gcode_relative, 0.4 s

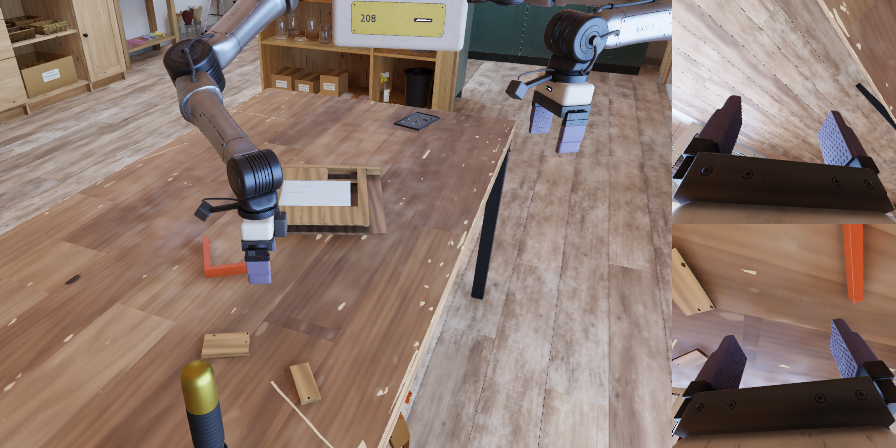R 593 -175 90, 0 0 -100, -98 -22 0, 94. L 391 319 290, 0 0 -100, -93 -38 0, 85. Base. Camera 1364 119 650, -84 -17 -51, -20 98 0

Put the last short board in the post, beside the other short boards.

M100 (base) 86.9 -18.0 3.0
